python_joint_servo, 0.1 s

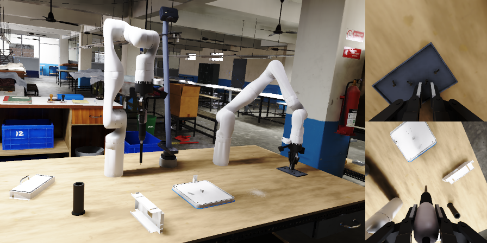R joints 8 -4 3 104 -1 80 54, 341 -299 344, 0 1 -100, 86 -50 -1, 34. L joints -79 44 -31 109 37 37 145, 285 689 32, 0 0 -100, -87 50 0, 14. Camera 1456 -725 551, -86 47 -18, 47 88 8
right.servo_j([0.139, -0.068, 0.046, 1.807, -0.010, 1.401, 0.949])
right.gripper.move(0.034)
left.servo_j([-1.378, 0.769, -0.540, 1.911, 0.643, 0.642, 2.525])
left.gripper.move(0.014)

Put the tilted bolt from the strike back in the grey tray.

right.servo_j([0.139, -0.069, 0.046, 1.805, -0.010, 1.404, 0.949])
right.gripper.move(0.000)
left.servo_j([-1.386, 0.756, -0.552, 1.908, 0.632, 0.659, 2.534])
